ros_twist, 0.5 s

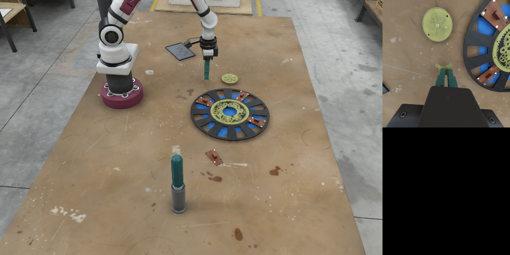R 342 120 809, 0 0 -100, 14 -99 0, 7. Camera 385 -996 1563, -7 72 -69, 100 10 0

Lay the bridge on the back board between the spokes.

twist: {linear: {x: 0.113, y: -0.183, z: 0.022}, angular: {x: -0.02, y: 0.00, z: -0.80}}
gripper: {position: 0.000}
